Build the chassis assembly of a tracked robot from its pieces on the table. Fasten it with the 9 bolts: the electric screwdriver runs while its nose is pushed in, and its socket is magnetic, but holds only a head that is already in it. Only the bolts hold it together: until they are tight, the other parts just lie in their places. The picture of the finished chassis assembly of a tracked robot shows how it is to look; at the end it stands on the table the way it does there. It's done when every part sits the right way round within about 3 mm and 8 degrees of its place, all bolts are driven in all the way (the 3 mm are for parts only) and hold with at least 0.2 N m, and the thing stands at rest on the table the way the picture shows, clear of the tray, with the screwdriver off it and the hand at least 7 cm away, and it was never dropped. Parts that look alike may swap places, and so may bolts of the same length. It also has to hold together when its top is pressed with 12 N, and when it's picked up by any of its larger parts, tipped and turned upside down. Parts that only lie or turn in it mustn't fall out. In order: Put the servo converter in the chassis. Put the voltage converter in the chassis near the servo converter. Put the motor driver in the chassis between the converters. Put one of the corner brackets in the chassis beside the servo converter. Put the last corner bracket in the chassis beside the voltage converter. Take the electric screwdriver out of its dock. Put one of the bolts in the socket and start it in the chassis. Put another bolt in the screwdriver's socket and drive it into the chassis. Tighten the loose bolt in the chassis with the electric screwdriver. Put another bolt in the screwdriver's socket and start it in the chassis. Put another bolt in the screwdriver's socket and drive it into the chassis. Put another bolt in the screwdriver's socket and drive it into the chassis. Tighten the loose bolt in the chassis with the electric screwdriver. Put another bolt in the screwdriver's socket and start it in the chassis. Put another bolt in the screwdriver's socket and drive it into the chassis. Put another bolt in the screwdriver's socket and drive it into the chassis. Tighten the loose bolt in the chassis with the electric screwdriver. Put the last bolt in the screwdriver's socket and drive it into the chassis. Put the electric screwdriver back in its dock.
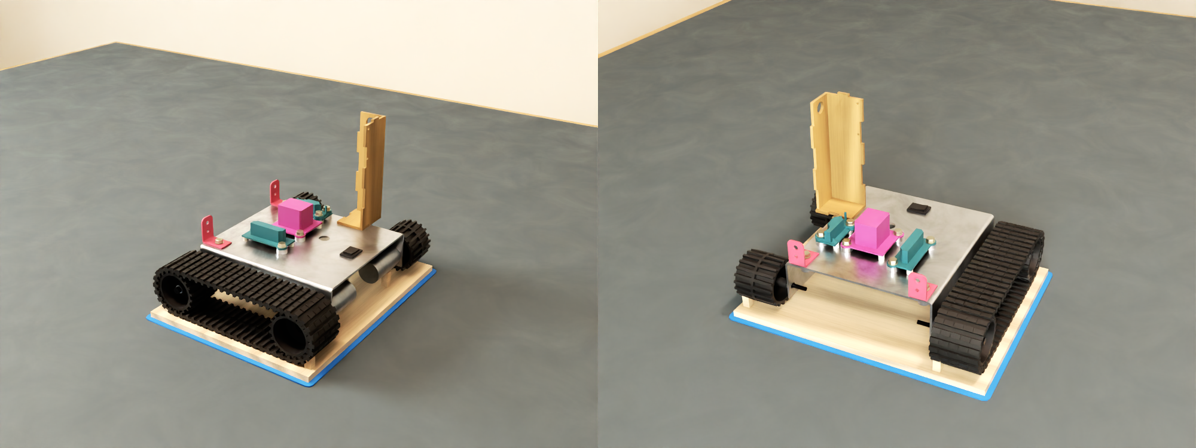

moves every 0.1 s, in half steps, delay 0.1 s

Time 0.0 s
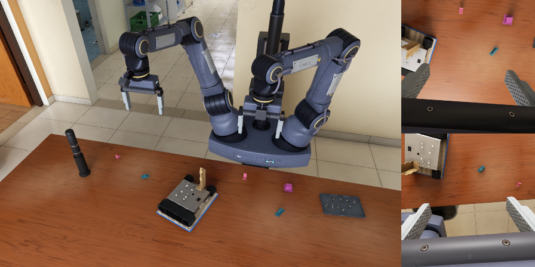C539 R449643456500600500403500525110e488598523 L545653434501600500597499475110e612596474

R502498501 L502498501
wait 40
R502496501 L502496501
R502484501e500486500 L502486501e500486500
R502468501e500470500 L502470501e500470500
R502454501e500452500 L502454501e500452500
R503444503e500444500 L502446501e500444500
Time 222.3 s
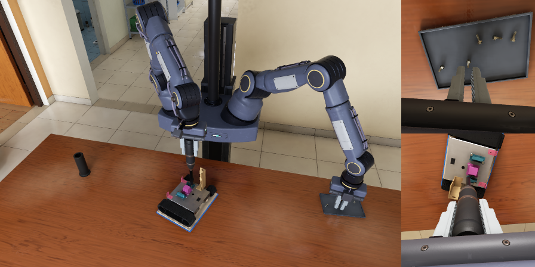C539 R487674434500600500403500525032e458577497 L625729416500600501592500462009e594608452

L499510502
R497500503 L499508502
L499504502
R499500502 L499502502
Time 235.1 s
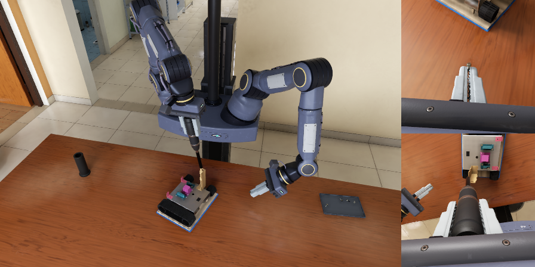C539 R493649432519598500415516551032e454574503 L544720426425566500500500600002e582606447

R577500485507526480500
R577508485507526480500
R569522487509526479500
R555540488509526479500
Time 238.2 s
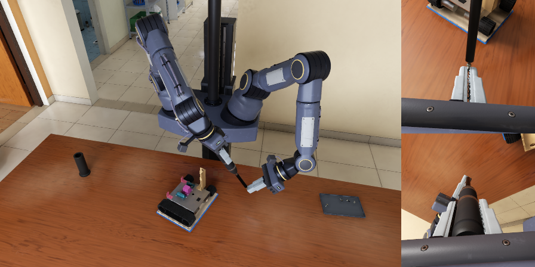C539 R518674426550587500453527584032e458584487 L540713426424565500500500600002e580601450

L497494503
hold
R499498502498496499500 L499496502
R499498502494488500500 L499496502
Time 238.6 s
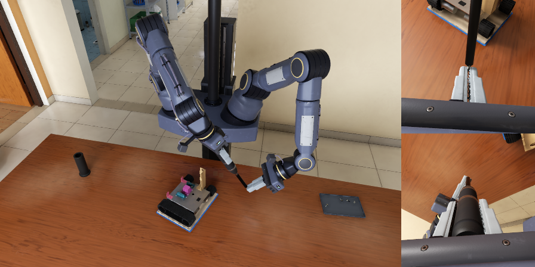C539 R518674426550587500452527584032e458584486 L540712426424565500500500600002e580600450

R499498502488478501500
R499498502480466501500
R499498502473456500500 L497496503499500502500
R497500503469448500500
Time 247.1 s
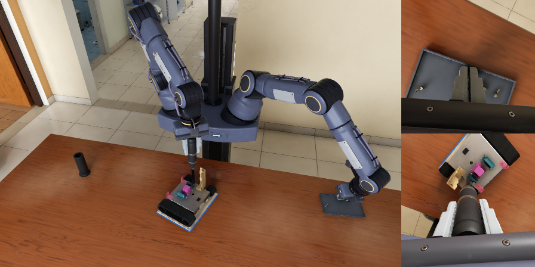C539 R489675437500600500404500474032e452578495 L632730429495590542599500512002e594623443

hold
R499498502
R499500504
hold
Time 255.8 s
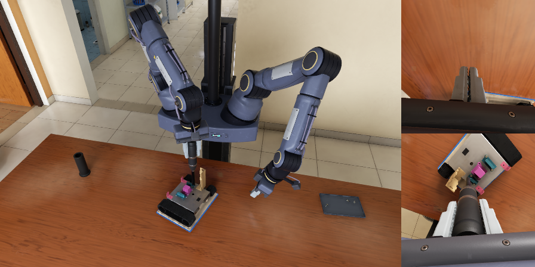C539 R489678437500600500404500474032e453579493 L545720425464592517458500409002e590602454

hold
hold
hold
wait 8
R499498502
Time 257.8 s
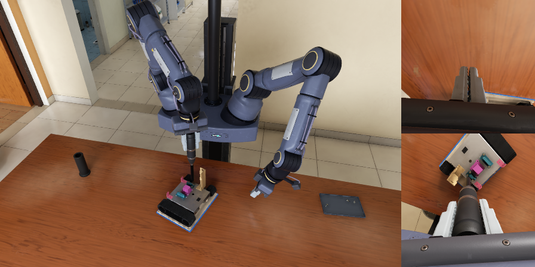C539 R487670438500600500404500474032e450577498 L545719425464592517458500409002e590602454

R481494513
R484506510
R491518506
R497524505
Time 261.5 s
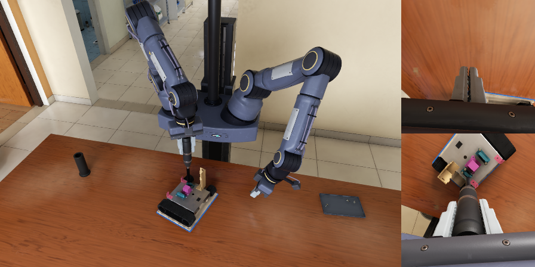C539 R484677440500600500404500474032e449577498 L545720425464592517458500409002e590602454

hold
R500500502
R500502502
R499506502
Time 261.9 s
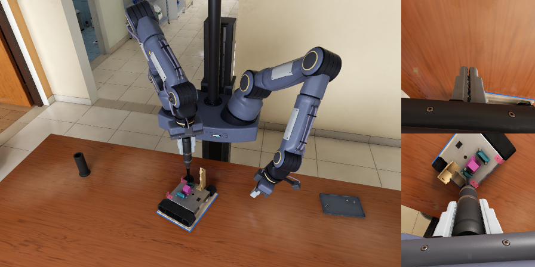C539 R484677440500600500404500474032e450577497 L545719425464592517458500409002e590602454

R499508502
hold
hold
hold
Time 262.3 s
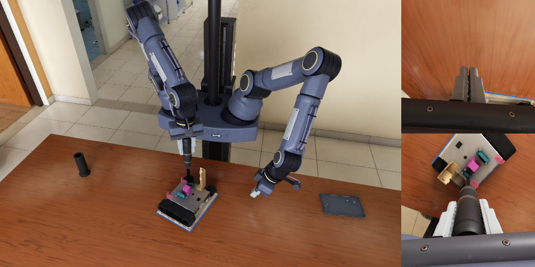C539 R484677440500600500404500474032e450577497 L545720425464592517458500409002e590602454

hold
R499506502
hold
hold
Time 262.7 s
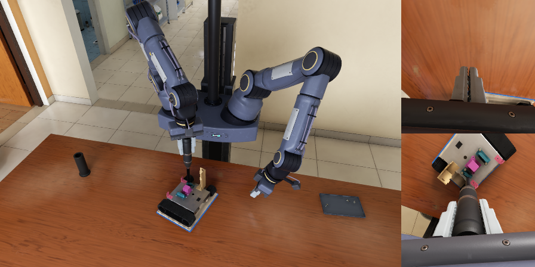C539 R484677440500600500404500474032e450578497 L545720425464592517458500409002e590602454

hold
hold
hold
R499506504
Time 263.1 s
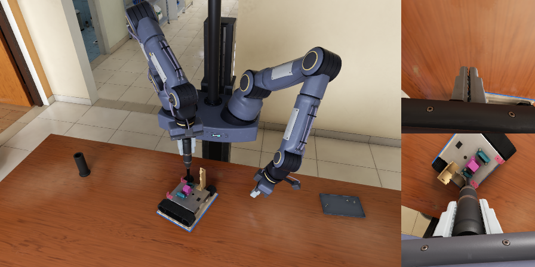C539 R484677440500600500404500474032e450578497 L545720425464592517458500409002e590602454

hold
hold
hold
hold
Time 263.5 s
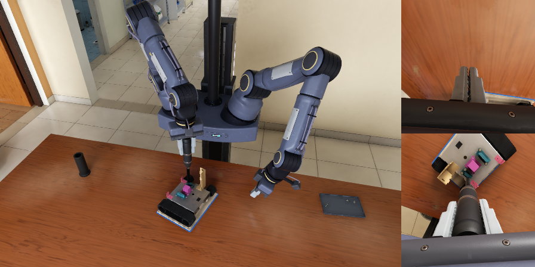C539 R484678440500600500404500474032e450577497 L545720425464592517458500409002e590602454

hold
R499506502
hold
hold
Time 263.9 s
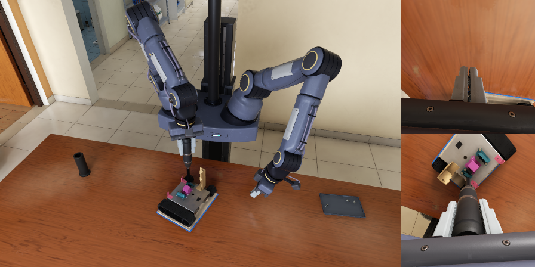C539 R484678440500600500404500474032e450578497 L545720425464592517458500409002e590602454

hold
hold
hold
hold
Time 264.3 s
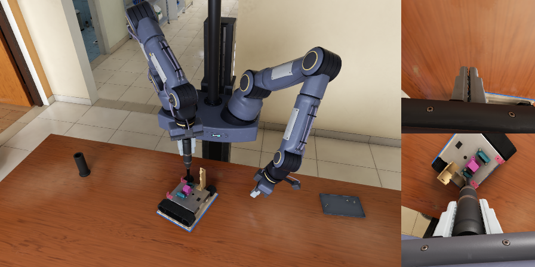C539 R484678440500600500404500474032e450578497 L545720425464592517458500409002e590602454

R499506504
hold
hold
hold
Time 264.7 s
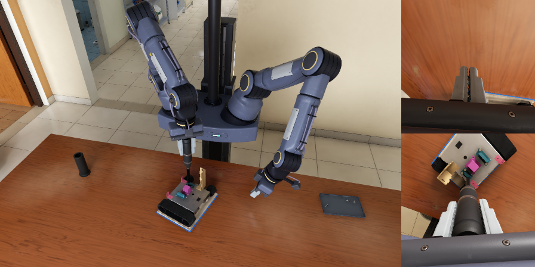C539 R484678440500600500404500474032e450578497 L545720425464592517458500409002e590602454

R499506502
hold
hold
hold
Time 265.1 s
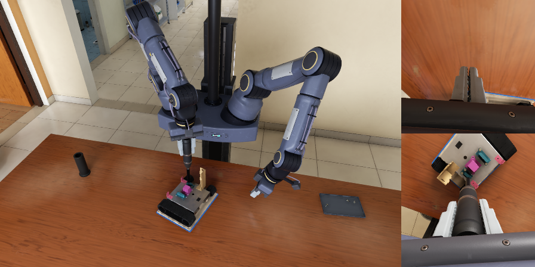C539 R484678440500600500404500474032e450578497 L545720425464592517458500409002e590602454

hold
hold
hold
hold
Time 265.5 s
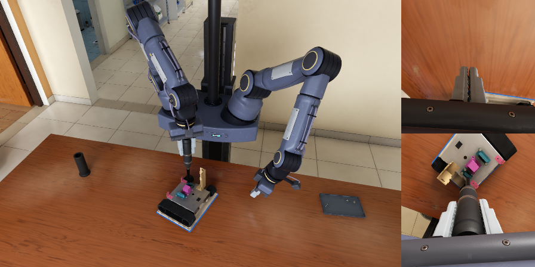C539 R484678440500600500404500474032e450578497 L545720425464592517458500409002e590602454

hold
hold
hold
hold
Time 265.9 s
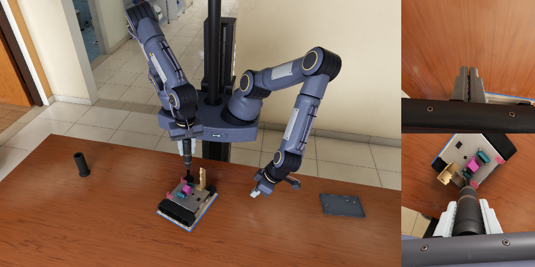C539 R484678440500600500404500474032e450578497 L545720425464592517458500409002e590602454

hold
hold
hold
R499500502
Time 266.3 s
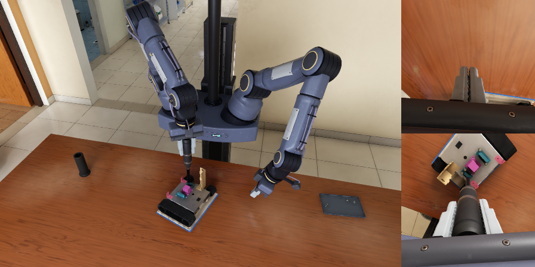C539 R484678440500600500404500474032e450578497 L545720425464592517458500409002e590602454

R499494502
R499482502
R499466504
R499454504
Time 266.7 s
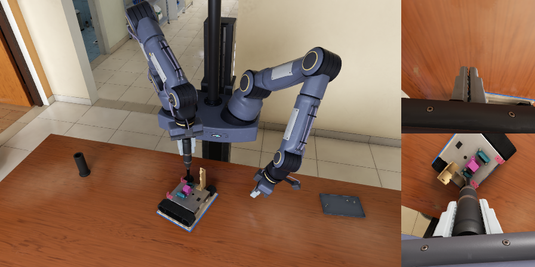C539 R484676440500600500404500474032e449577498 L545720425464592517458500409002e590602454

R499458504
R499456502499500496500
R500448502496498493500
R503432503493496489500
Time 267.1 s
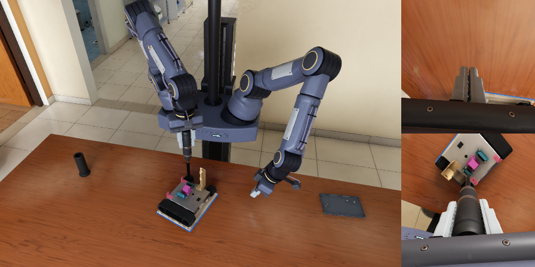C539 R484667440502600500404502474032e447575503 L545720425464592517458500409002e590602454

R508418506492496485500
R519420503492496484500
R535436500491496482500
R554458495491496482500
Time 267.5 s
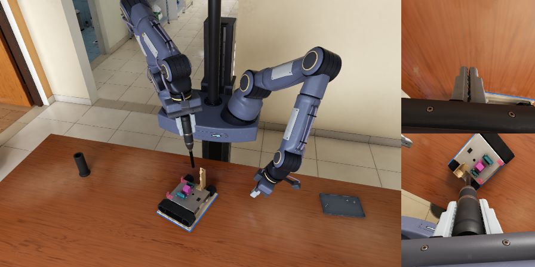C539 R487652440512599494405510470032e443572510 L545719425464592517458500409002e590602454

R568480493492496484500
R581496492491496482500
R586502491491496482500
R581512492489498482500
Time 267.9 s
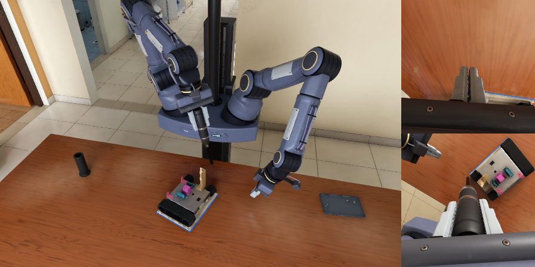C539 R502649438525596489408520467032e446573507 L545720425464592517458500409002e590602454

R573526494489498482500
R555546497489496482500
R541568498491496482500
R525580502492496484500
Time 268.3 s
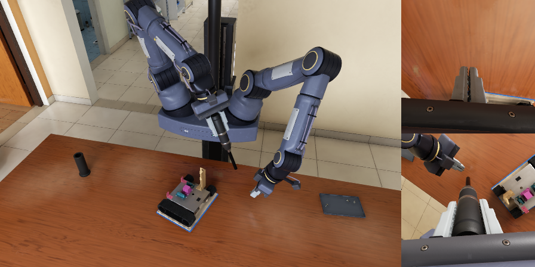C539 R516656436537591483412529463032e448575502 L545720425464592517458500409002e590602454

R512582505493498487500
R503564505494498491500
R501544504497498495500
R502524501497500497500
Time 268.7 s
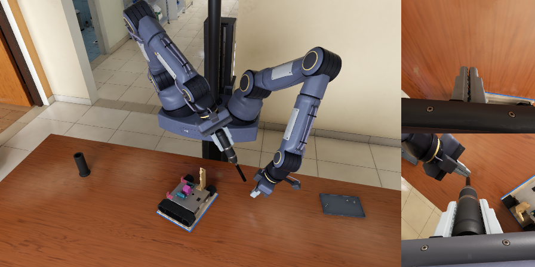C539 R520671436545587480415534460032e448578496 L545720425464592517458500409002e590602454

R502514501
R500506502
hold
hold
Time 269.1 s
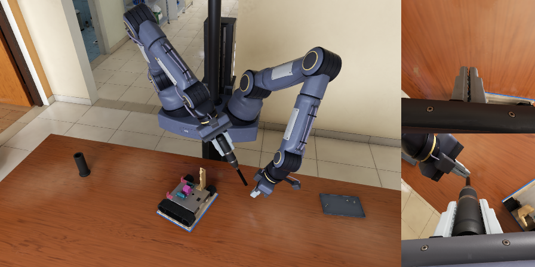C539 R520675436545587479415535460032e448579495 L545720425464592517458500409002e590602454

R499496502
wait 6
L499496502
L495492503501500504500
L489484505502500508500
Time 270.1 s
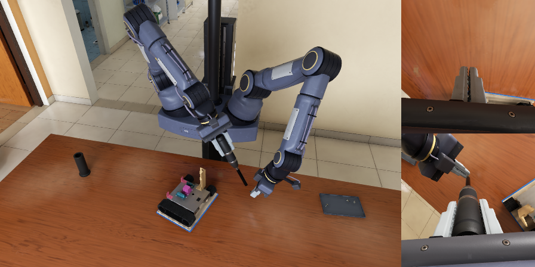C539 R520674436545587479415535460032e448579495 L545719425463592517458500409002e590602454

L487480505
L487476507
L487478507
L489480507
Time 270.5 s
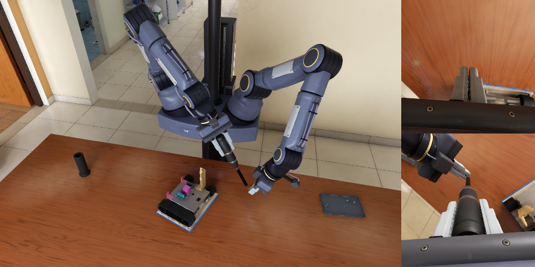C539 R520674436545587479415535460032e448579495 L543715426461591517458500409002e591599456

L493486504
L495488503
L495492503
L495494503
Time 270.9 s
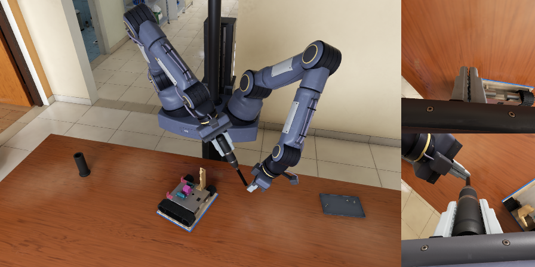C539 R520674436545587479415535460032e448579495 L541713426461591517459500409002e590598457

L497496503
L499496502
R499496502505510497500 L499496502
R499496502511520495500 L499496502
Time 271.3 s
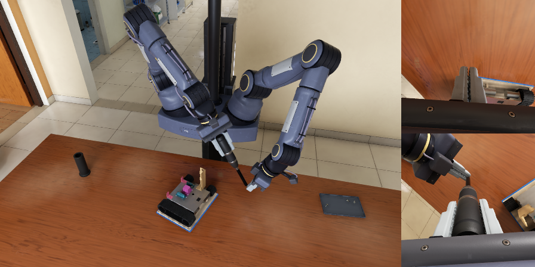C539 R520674436545587479415536462032e448579495 L541712426461591517459500409002e590598457

R499498502516534492500 L499496504
R499498502522544488500
R499498502526550487500
R500498502528554487500 L496498501
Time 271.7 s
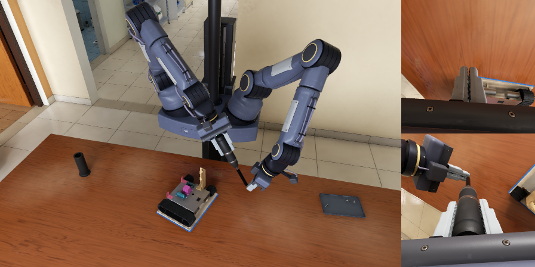C539 R520674436546587479411546494032e451578496 L541712427461591517459500409002e590597457

R500498502526554487500
R500498502528556487500 L498496500
R500498502528554487500
R499498502528552487500 L499496504
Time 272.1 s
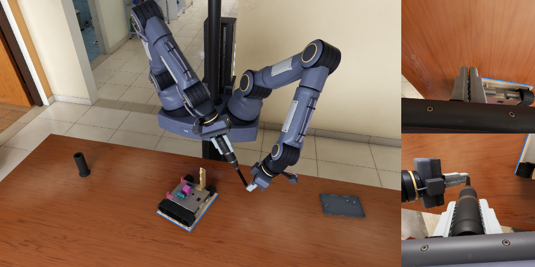C539 R521674436545587479422550537032e455576498 L541712426461590517458500409002e590597457

R499498502526550487500
R499496502524546488500 L499496502
R499496502518536491500
R499496502511524495500
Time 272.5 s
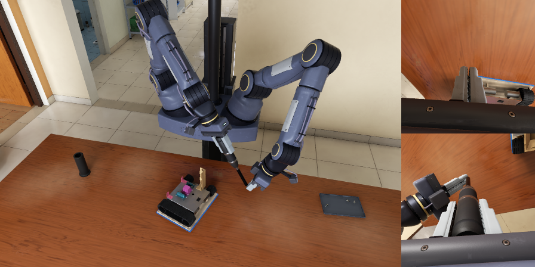C539 R521674436545587479443546568032e458576500 L541712427461591517458500409002e590597457

R499498502505512497500
hold
hold
R499498502500500500500 L499498502500500500500
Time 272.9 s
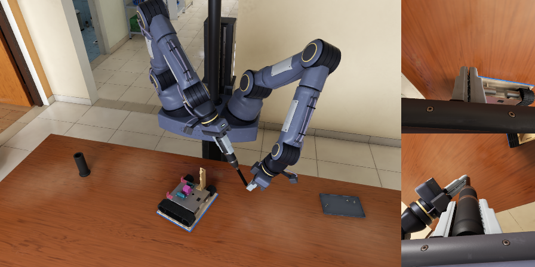C539 R521674436545587479447545572032e459575500 L541712426461591518458500409001e590597457

hold
hold
hold
hold
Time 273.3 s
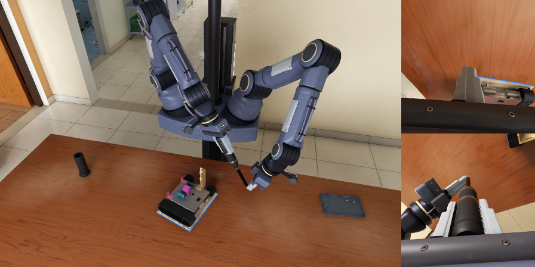C539 R521674436545587479447545572032e459575500 L541712427461591518458500409000e590597457

R499496502
hold
hold
hold
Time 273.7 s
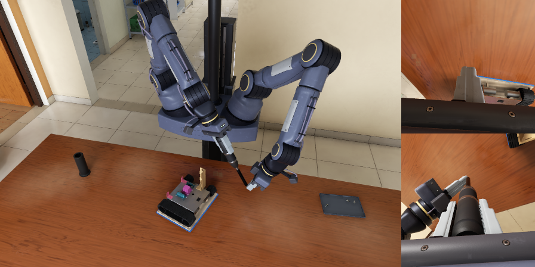C539 R521674436545587479447545572032e459575500 L541712427461591518458500409000e590597457

hold
hold
hold
hold
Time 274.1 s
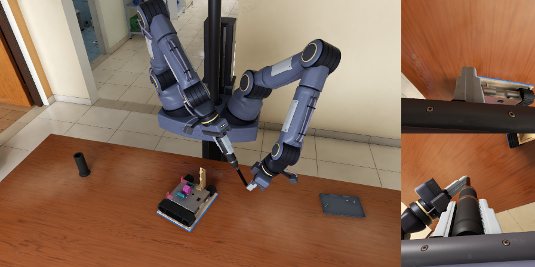C539 R521674436545587479447545572032e459575500 L541712427461591518458500409000e590597457

hold
hold
hold
hold
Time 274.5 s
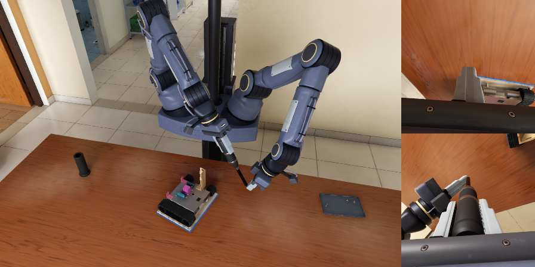C539 R521674436545587479447545572032e459575500 L541712427461591518458500409000e590597457

hold
hold
hold
hold
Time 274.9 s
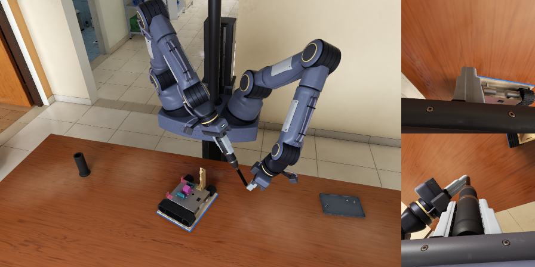C539 R521674436545587479447545572032e459575500 L541712426461591517458500409000e590597457

hold
hold
hold
hold
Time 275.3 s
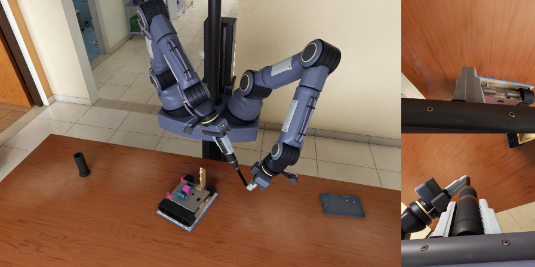C539 R521674436545587480447545572032e459576500 L541712427461591518458500409000e590597457

hold
hold
hold
hold
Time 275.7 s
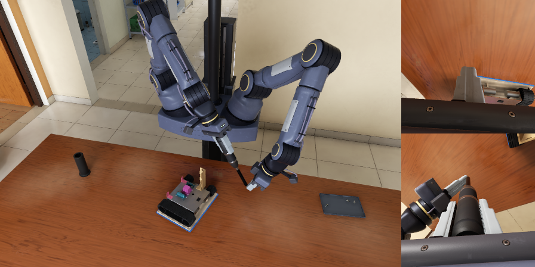C539 R521674436545587479447545572032e459575500 L541712427461591518458500409000e590597457

hold
hold
hold
hold
